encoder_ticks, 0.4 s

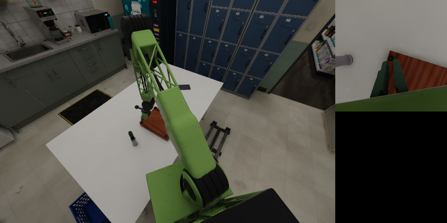R joints -9 56 129 -49 -25 -12, 691 176 93, 14 34 -93, 93 -36 2, 13. Torso joints 807. Base. Head -19 50. Camera 12 170 964, 61 -21 -76, -33 -94 0
1946,2680,3518,1492,1769,1908,13,807,0,0,2048,1830,2616

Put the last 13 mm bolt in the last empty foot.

1947,2680,3518,1491,1768,1909,13,807,36,-49,2028,1831,2617
